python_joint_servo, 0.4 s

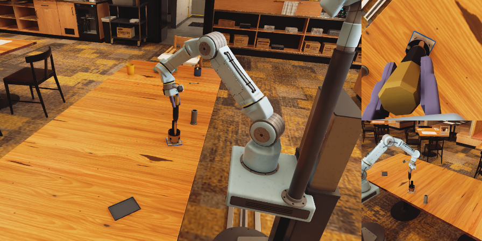R joints 24 41 -7 87 -21 87 -29, 505 -233 259, -33 18 -93, 47 88 0, 30. Torso joints 576. Base. Camera 219 992 881, 17 -85 -49, -97 -22 4
arm.servo_j([0.410, 0.719, -0.115, 1.524, -0.374, 1.526, -0.499])
arm.gripper.move(0.030)
torso.move(0.576)
base.move(0.000, 0.000, 0.000)

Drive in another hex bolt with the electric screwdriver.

arm.servo_j([0.408, 0.707, -0.117, 1.514, -0.387, 1.551, -0.506])
arm.gripper.move(0.020)
